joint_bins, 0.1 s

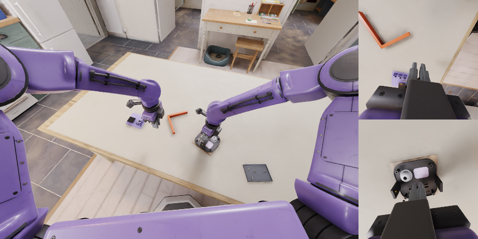R joints 128 23 25 114 -52 -45 -158, 442 -180 46, 0 0 -100, -71 70 0, 2. L joints 138 4 31 101 -17 -55 -52, 481 77 137, 0 0 -100, -93 36 0, 9. Torso joints 704. Base. Camera 124 -6 651, 59 -5 -80, -8 -100 0

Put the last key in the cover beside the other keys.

126 127 128 127 127 129 128 0 128 128 128 128 128 128 128 26 128 128 128 128
